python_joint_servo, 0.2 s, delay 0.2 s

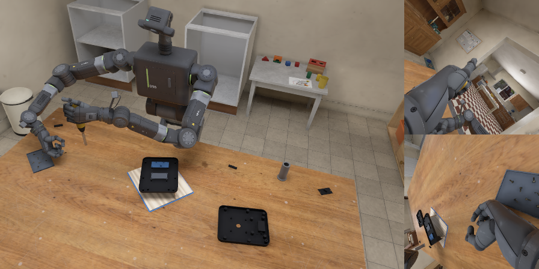R joints 46 67 -56 71 135 -69 37, 457 -343 92, -22 97 -14, 61 3 -79, 3, tips 17 33 107, 18 60 108, 6 43 74, -10 40 66, -21 39 60. L joints 58 -1 -51 90 53 -22 81, 470 -251 393, -27 -96 10, -96 25 -15, 0, tips 66 -95 79, 22 -46 80, 5 -41 78, -11 -42 76, -29 -48 75. Torso joints 262. Base. Camera 1317 509 1126, -75 -17 -65, -28 96 7
right.servo_j([0.802, 1.170, -0.981, 1.243, 2.349, -1.207, 0.647])
right.gripper.move(0.003)
right.move_thumb(0.017, 0.033, 0.107)
right.move_index(0.018, 0.060, 0.108)
right.move_middle(0.006, 0.043, 0.074)
right.move_ring(-0.010, 0.040, 0.066)
right.move_little(-0.021, 0.039, 0.060)
left.servo_j([1.010, -0.026, -0.895, 1.574, 0.922, -0.376, 1.421])
left.gripper.move(0.000)
left.move_thumb(0.066, -0.095, 0.079)
left.move_index(0.022, -0.046, 0.080)
left.move_middle(0.005, -0.041, 0.078)
left.move_ring(-0.011, -0.042, 0.076)
left.move_little(-0.029, -0.048, 0.075)
torso.move(0.262)
base.move(0.000, 0.000, 0.000)

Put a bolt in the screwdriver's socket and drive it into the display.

right.servo_j([0.773, 1.226, -0.933, 1.232, 2.274, -1.095, 0.219])
right.move_thumb(0.018, 0.034, 0.107)
right.move_middle(0.006, 0.044, 0.074)
right.move_ring(-0.010, 0.041, 0.065)
left.servo_j([1.011, -0.022, -0.900, 1.572, 0.927, -0.374, 1.417])
left.move_thumb(0.065, -0.096, 0.080)
left.move_index(0.022, -0.045, 0.077)
left.move_middle(0.005, -0.041, 0.073)
left.move_ring(-0.012, -0.042, 0.073)
left.move_little(-0.029, -0.047, 0.074)
torso.move(0.265)
